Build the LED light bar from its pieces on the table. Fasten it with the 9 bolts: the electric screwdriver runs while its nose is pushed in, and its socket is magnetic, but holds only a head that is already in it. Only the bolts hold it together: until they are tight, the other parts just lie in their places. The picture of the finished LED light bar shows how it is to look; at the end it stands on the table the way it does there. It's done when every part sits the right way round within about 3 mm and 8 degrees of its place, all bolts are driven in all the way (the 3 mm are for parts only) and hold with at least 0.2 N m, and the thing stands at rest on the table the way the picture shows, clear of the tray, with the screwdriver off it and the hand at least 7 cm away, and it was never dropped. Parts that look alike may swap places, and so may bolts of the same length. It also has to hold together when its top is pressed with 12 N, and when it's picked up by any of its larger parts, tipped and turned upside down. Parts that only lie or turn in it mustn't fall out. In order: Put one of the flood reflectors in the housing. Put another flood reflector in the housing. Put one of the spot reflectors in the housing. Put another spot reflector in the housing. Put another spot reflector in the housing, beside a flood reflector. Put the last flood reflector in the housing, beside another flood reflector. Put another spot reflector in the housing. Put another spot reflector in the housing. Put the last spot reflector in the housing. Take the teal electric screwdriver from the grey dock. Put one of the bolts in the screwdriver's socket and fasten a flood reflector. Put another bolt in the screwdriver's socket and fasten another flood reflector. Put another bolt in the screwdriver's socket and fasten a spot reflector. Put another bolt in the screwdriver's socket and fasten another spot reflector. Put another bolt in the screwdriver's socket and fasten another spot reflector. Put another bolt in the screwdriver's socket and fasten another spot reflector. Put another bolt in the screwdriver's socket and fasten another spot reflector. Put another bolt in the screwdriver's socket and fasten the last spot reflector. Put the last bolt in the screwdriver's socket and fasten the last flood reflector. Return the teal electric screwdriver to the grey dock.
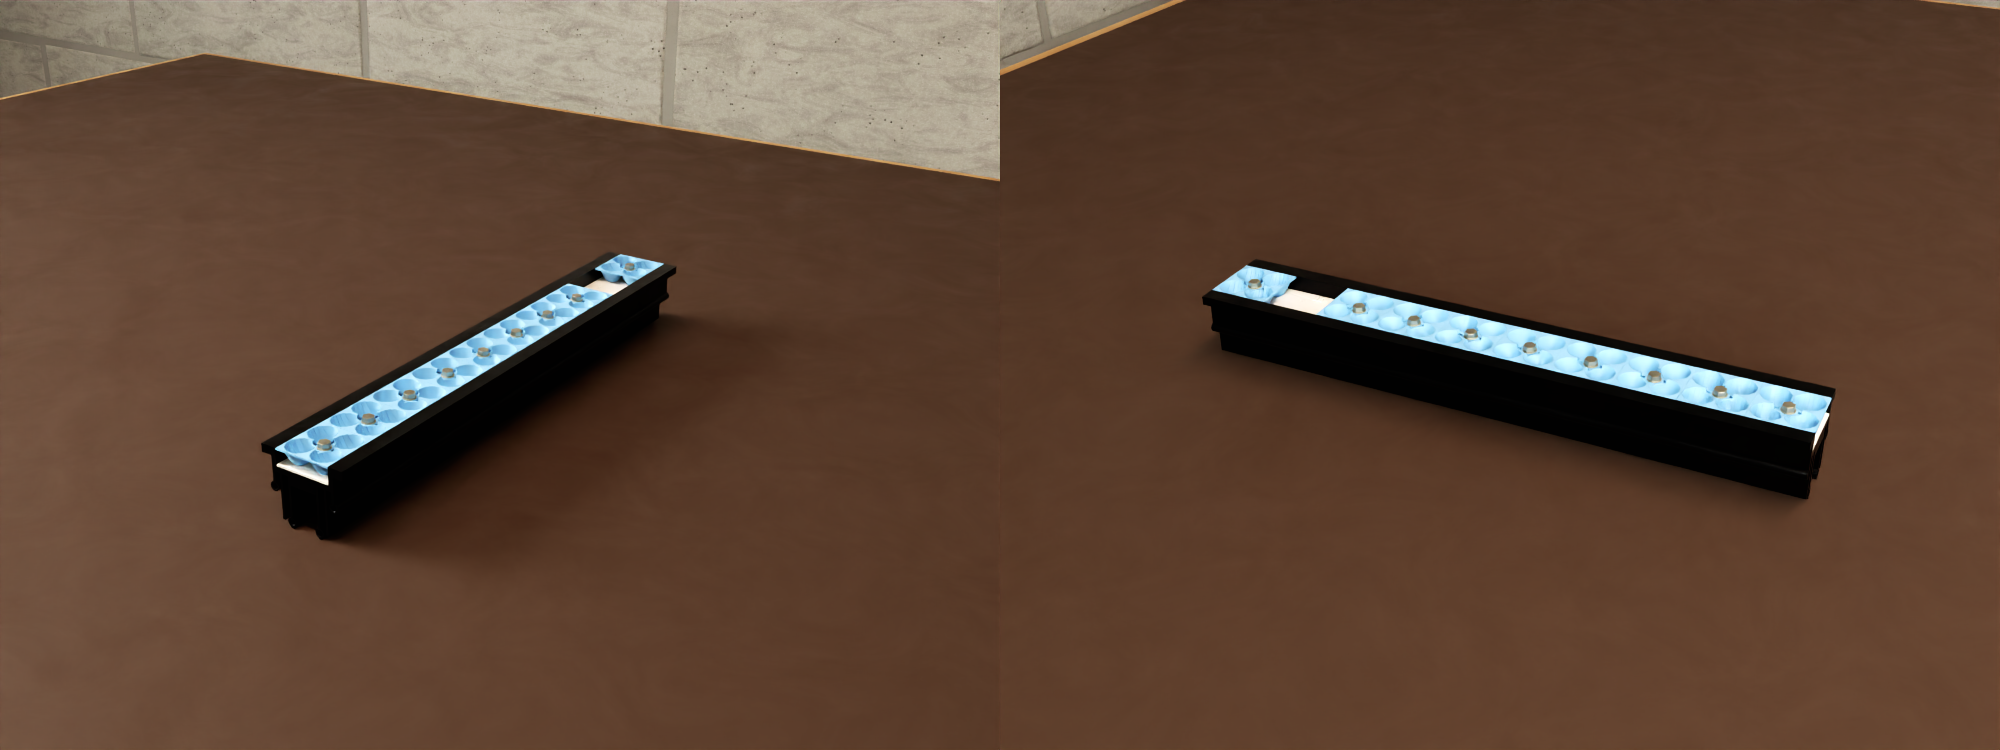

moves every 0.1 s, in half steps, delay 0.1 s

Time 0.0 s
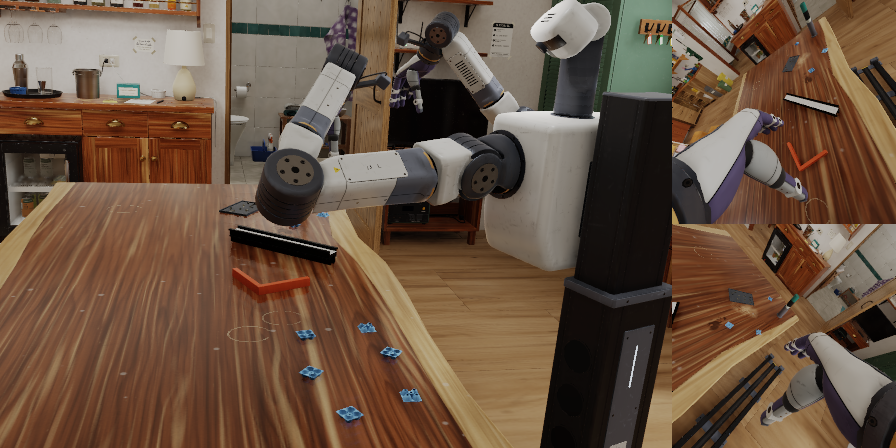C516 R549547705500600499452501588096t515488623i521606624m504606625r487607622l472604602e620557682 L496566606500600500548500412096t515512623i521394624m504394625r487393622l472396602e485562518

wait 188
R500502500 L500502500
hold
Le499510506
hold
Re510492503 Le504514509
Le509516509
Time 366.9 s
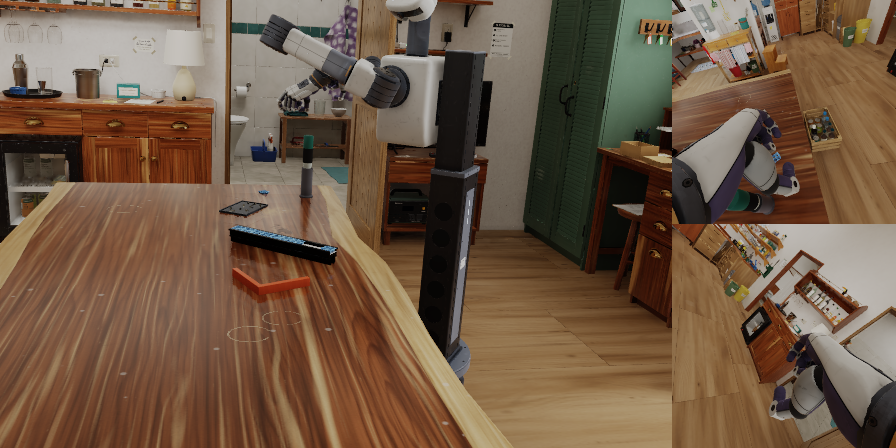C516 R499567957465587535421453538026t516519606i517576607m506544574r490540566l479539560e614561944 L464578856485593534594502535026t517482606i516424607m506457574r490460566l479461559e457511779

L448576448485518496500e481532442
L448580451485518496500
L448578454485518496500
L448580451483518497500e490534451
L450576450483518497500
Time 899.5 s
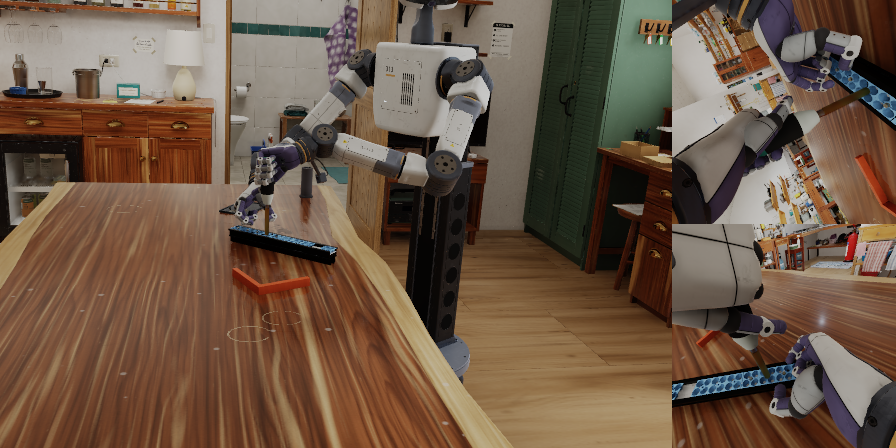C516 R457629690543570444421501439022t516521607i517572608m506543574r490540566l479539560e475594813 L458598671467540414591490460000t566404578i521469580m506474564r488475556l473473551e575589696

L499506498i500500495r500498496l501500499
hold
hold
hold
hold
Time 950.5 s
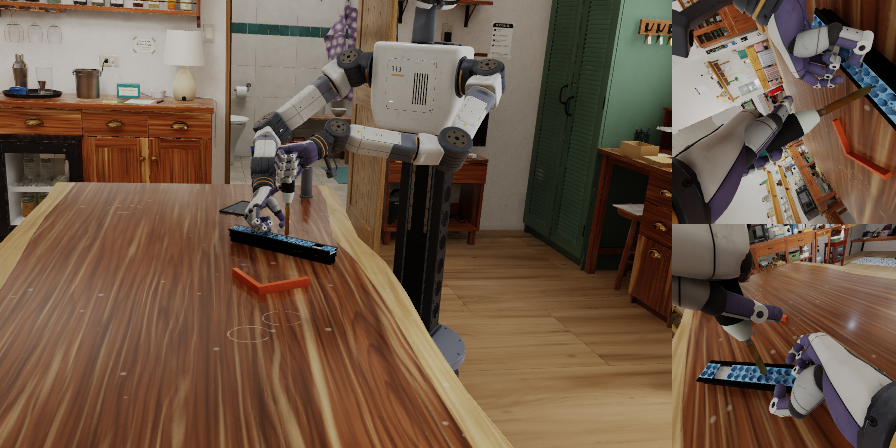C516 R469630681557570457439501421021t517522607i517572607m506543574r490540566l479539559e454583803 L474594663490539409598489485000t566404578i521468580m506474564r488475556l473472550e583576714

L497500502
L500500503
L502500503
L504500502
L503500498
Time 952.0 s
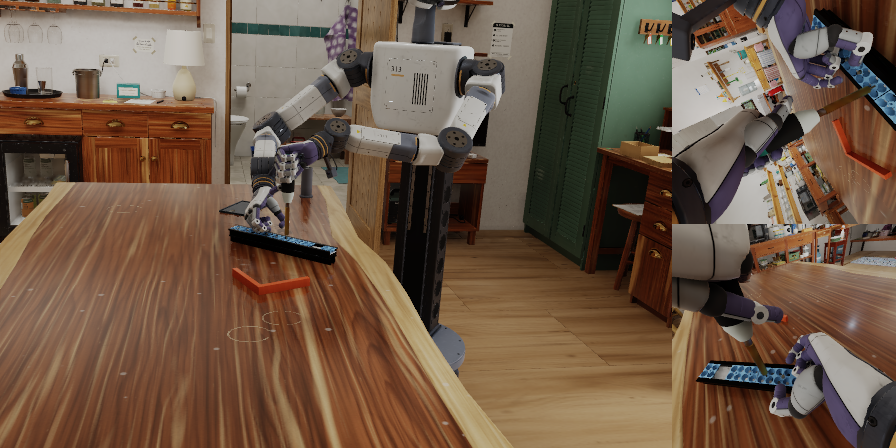C516 R469630681557570457439501421021t517522607i517572607m506543574r490540566l479539559e454583803 L474594663490539408598489485000t566404578i521468580m506474564r488475556l473472550e583576714

hold
hold
L500502500
hold
Le489542537
hold
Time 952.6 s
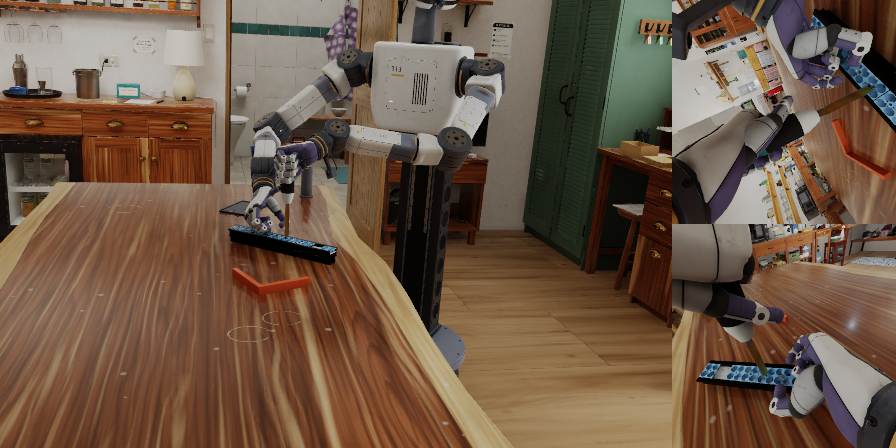C516 R469630681557570457439501421021t517522607i517572607m506543574r490540566l479539559e454583803 L474594663490539408598489485000t566404578i521468580m506474564r488475556l473472550e582579716

hold
L500494500
L501502502
hold
L498502501
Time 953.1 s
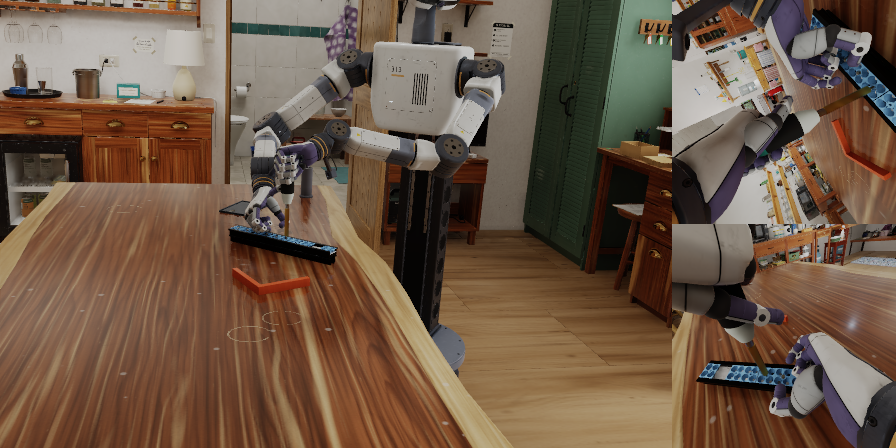C516 R469630681557570457439501421021t517522607i517572607m506543574r490540566l479539559e454583803 L474595663490539408598489485000t566404578i521468580m506474564r488475556l473472550e582581719

L500502500
L501502502
L504502502
L503502500
L503502498
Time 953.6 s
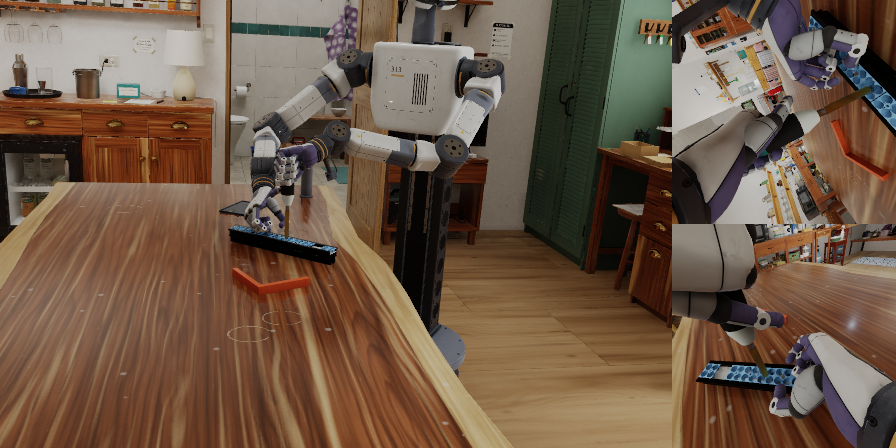C516 R469630681557570457439501421021t517522607i517572607m506543574r490540566l479539559e454583803 L474596663490539408598489485000t566404578i521468580m506474564r488475556l473472550e582582719

L500502497
L498502497
L497502500
L497502502
L498500504
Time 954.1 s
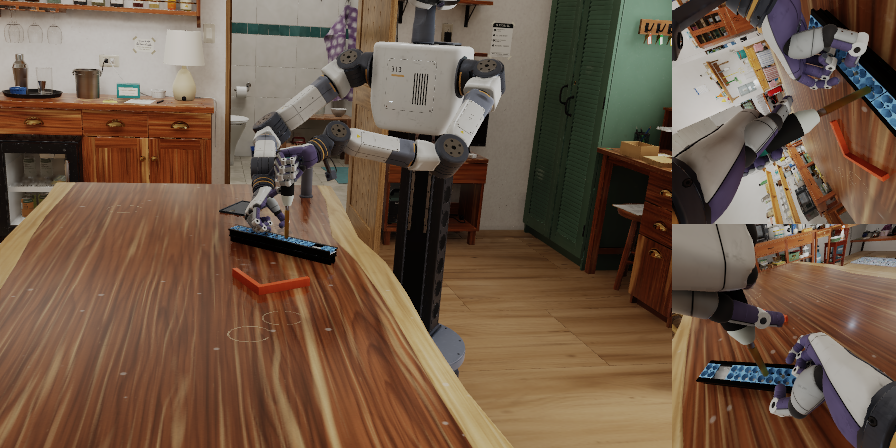C516 R469630681557570457439501421021t517522607i517572607m506543574r490540566l479539559e454583803 L474596663490540409598489485000t566404578i521468580m506474564r488475556l473472550e581581719

L501500504
L504500502
L506500501
L503500498
L501500494
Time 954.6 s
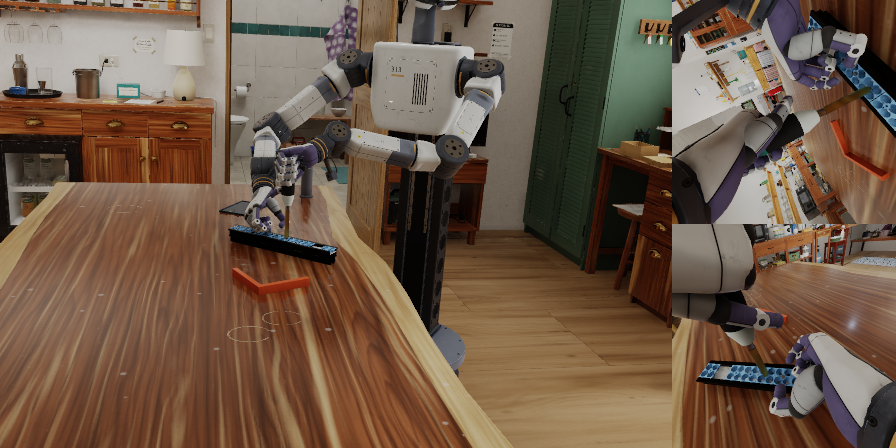C516 R469630681557570457439501421021t517522607i517572607m506543574r490540566l479539559e454583803 L475596663490539408598489485000t566404578i521468580m506474564r488475556l473472550e582582719

L498500497
L494498499
L494498502
L496498505
L502500506
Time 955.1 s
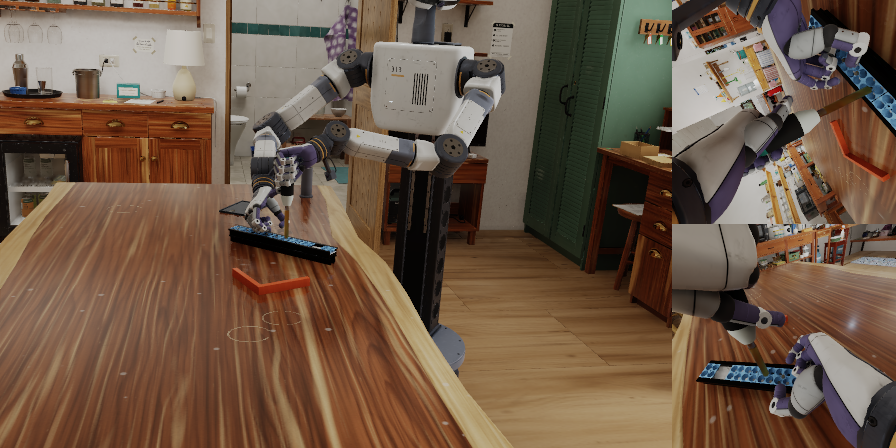C516 R469630681557570457439501421021t517522607i517572607m506543574r490540566l479539559e454583803 L474596663491539409598489485000t566404578i521468580m506474564r488475556l473472550e581581719

L505500507
L504500502
L500500500
L497500500
L497500500
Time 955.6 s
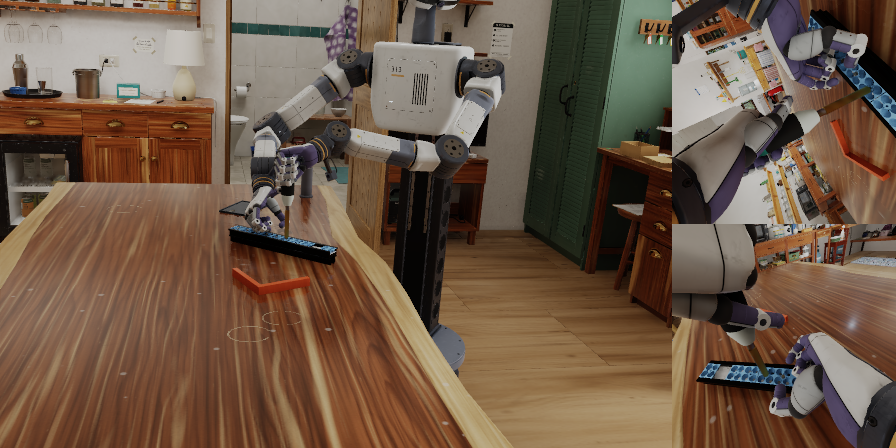C516 R469630681557570457439501421021t517522607i517572607m506543574r490540566l479539559e454583803 L474596663490539408598489485000t566404578i521468580m506474564r488475556l473472550e582582719

hold
hold
Le493522525
hold
hold
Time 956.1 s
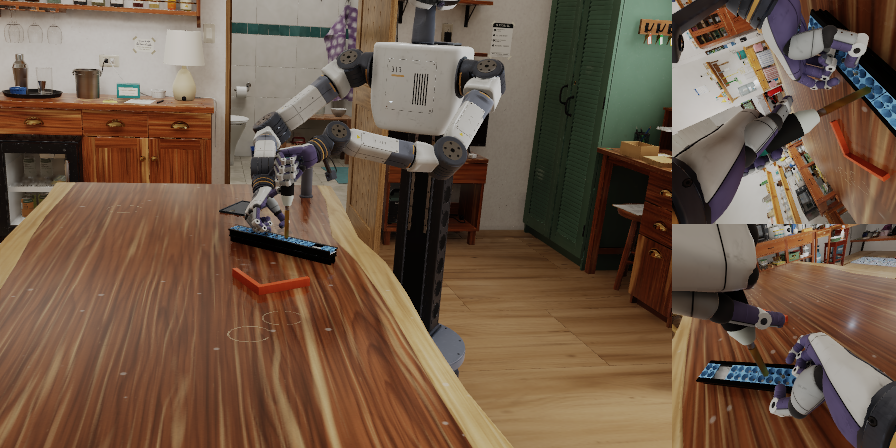C516 R469630681557570457439501421021t517522607i517572607m506543574r490540566l479539559e454583803 L474596663490539409598489485000t566404578i521468580m506474564r488475556l473472550e581583721

R500498500
hold
hold
hold
hold
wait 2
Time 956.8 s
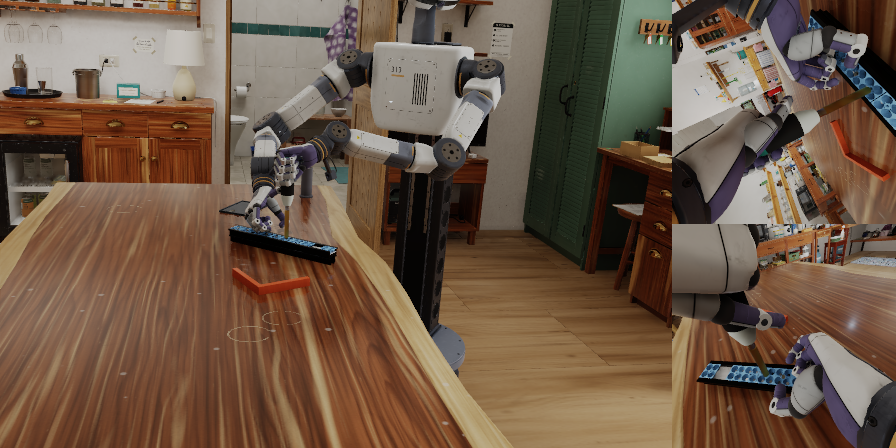C516 R469630681557570457439501421021t517522607i517572607m506543574r490540566l479539559e454583803 L474596663490539408598489485000t566404578i521468580m506474564r488475556l473472550e580584722

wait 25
L500500503
L501500504
hold
L502498499
L499500496
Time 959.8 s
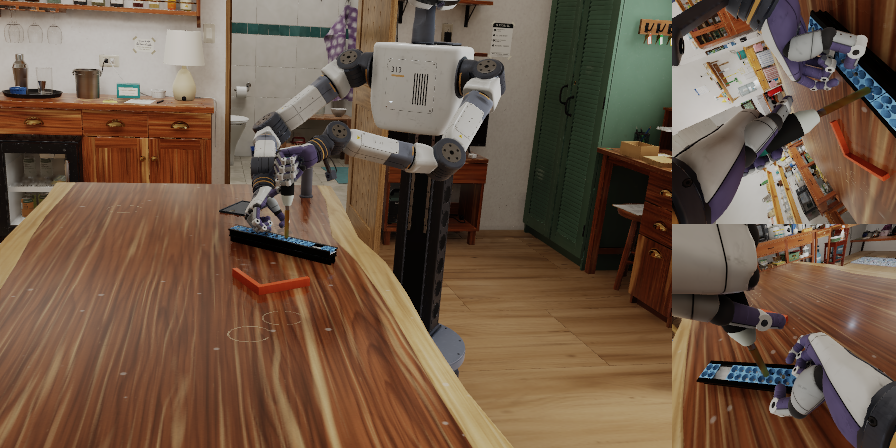C516 R469630681557570457439501421021t517522607i517572607m506543574r490540566l479539559e454583803 L474596663490539408598489485000t566404578i521468580m506474564r488475556l473472550e580585722

L497498495
L496498498
L496498501
L496498505
L501498509
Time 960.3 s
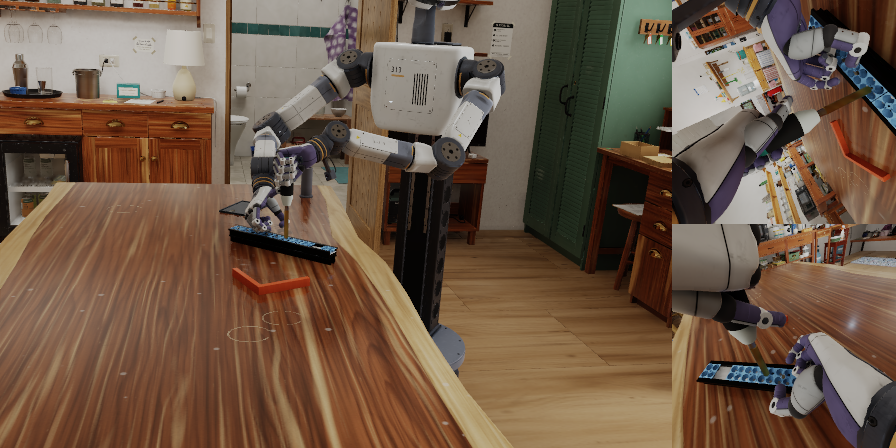C516 R469630681557570457439501421021t517522607i517572607m506543574r490540566l479539559e454583803 L474596663491539409598489485000t566404578i521468580m506474564r488475556l473472550e580584722

L505500507
L507500503
L503500498
L501500494
L497500495
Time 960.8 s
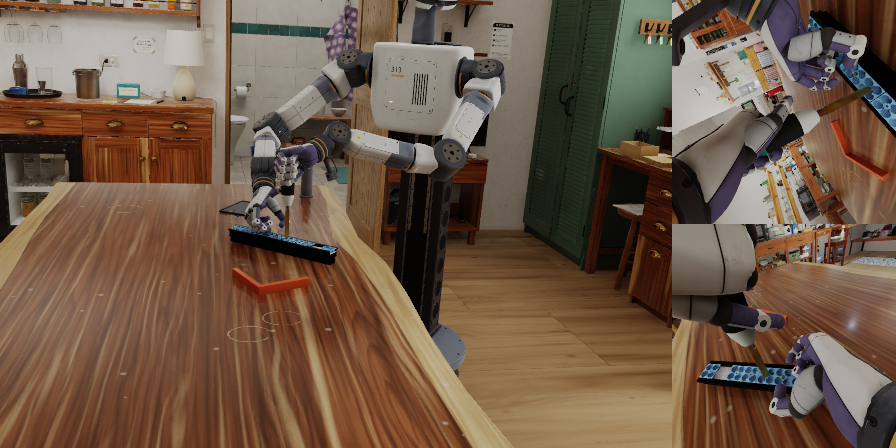C516 R469630681557570457439501421021t517522607i517572607m506543574r490540566l479539559e454583803 L474596663490539408598489485000t566404578i521468580m506474564r488475556l473472550e581584722

L493500497
L494500502
L497500507
L500500507
L505500507
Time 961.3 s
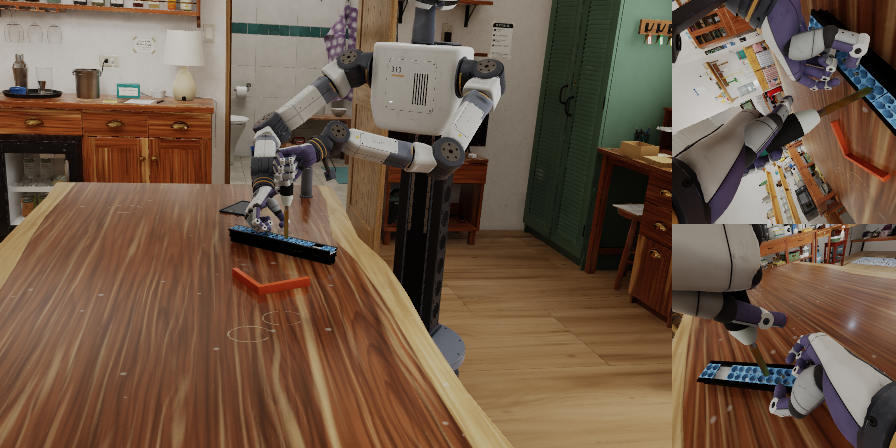C516 R469630681557570457439501421021t517522607i517572607m506543574r490540566l479539559e454583803 L474596663491539408598488485000t566404578i521468580m506474564r488475556l473472550e580584722

L507500503
L506500498
L503500493
L495500493
hold
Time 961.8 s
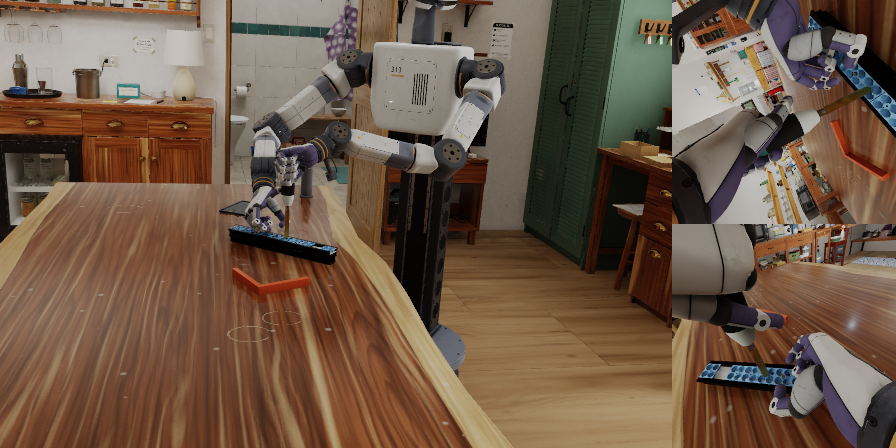C516 R469630681557570457439501421021t517522607i517572607m506543574r490540566l479539559e454583803 L474596663490539408598489485000t566404578i521468580m506474564r488475556l473472550e581585722

L497498502
L501498504
hold
hold
L498498501
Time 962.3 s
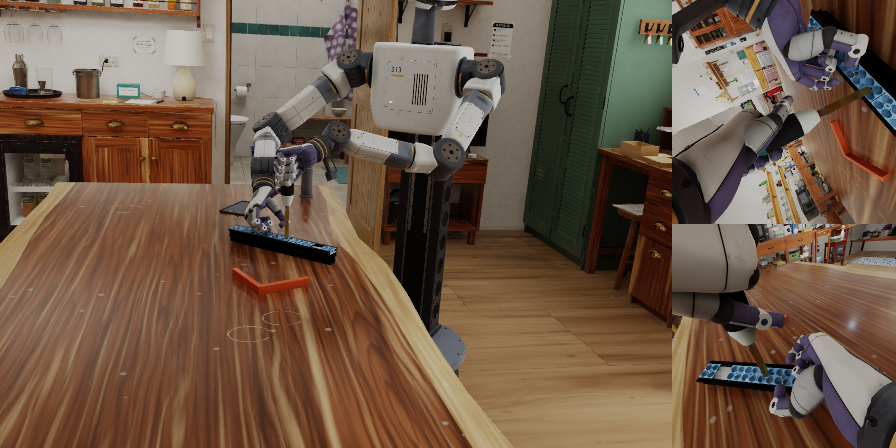C516 R469630681557570457439501421021t517522607i517572607m506543574r490540566l479539559e454583803 L474596663491539409598489485000t566404578i521468580m506474564r488475556l473472550e580584722

hold
Le493510515
hold
hold
hold
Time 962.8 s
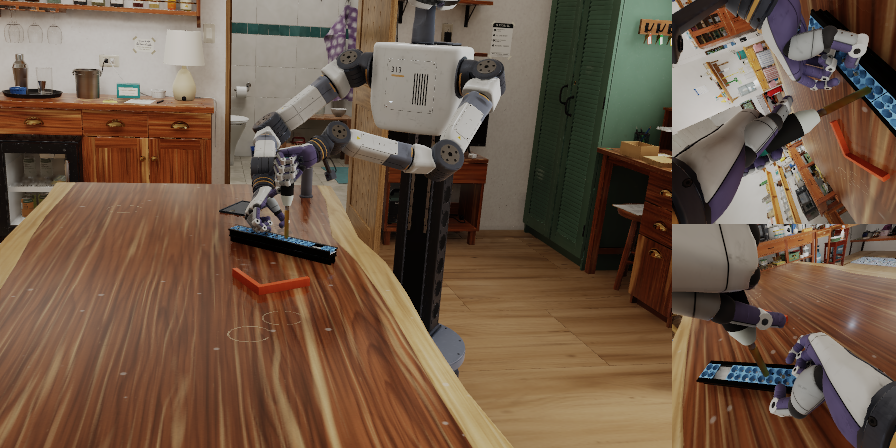C516 R469630681557570457439501421021t517522607i517572607m506543574r490540566l479539559e454583803 L474596663490539409598489485000t566404578i521468580m506474564r488475556l473472550e579586724

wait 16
L501498502501500502500
hold
hold
hold
hold
hold
hold
hold
hold
hold
hold
hold
hold
L498500501
L498504501
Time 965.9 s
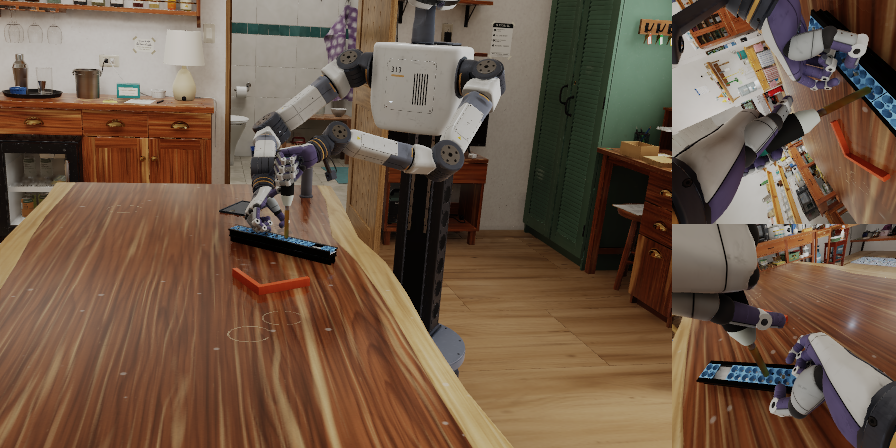C516 R469630681557570457439501421021t517522607i517572607m506543574r490540566l479539559e454583803 L474596663490539408598489485000t566404578i521468580m506474564r488475556l473472550e580586724

L500508500
L500510500
L500512500
hold
L500510497
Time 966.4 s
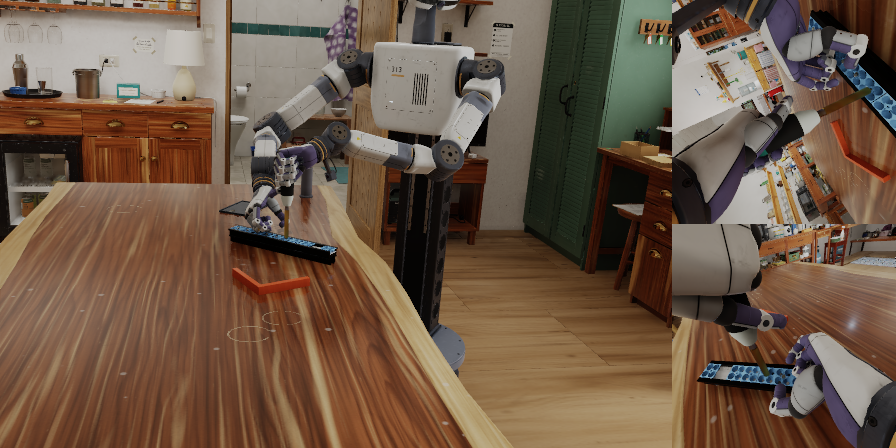C516 R469630681557570457439501421021t517522607i517572607m506543574r490540566l479539559e454583803 L474596663490539408598489485000t566404578i521468580m506474564r488475556l473472550e579586724

L500510497
hold
hold
L500512497
hold
